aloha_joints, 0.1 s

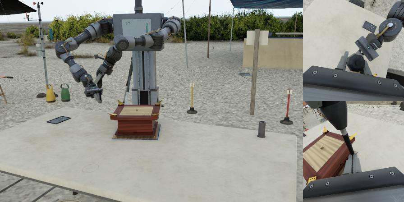R joints 62 43 -118 97 20 -15 -111, 561 -159 206, 62 61 -50, 70 -71 0, 2. L joints 76 -7 -80 54 -63 4 52, 569 -161 337, -5 -58 -81, -100 8 0, 31. Torso joints 935. Base. Camera 2355 507 698, -95 -18 -26, -18 98 -2
[1.329, -0.114, -1.391, 0.945, -1.094, 0.066, 0.899, 0.29, 1.074, 0.746, -2.062, 1.685, 0.354, -0.265, -1.933, 0.02, 0.935, 0.000, 0.000, 0.000]

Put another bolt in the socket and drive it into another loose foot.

[1.330, -0.113, -1.391, 0.949, -1.095, 0.062, 0.901, 0.00, 1.073, 0.747, -2.062, 1.687, 0.357, -0.265, -1.935, 0.00, 0.935, 0.000, 0.000, 0.000]
